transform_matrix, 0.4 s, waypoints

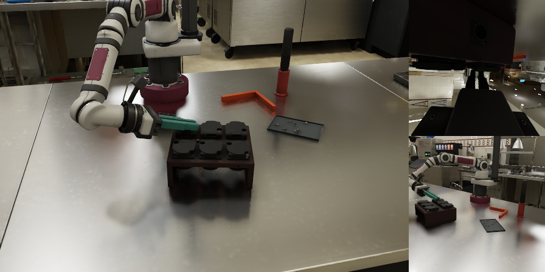R 440 12 105, -21 92 -34, -98 -22 1, 7. Camera 1201 -133 531, -84 19 -51, 22 98 1
matrix: 0.069 -0.975 -0.210 0.440 -0.329 -0.221 0.918 0.012 -0.942 0.006 -0.336 0.105; gripper: 0.007

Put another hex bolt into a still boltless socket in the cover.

matrix: 0.080 -0.975 -0.206 0.440 -0.331 -0.221 0.917 0.012 -0.940 -0.006 -0.340 0.105; gripper: 0.010
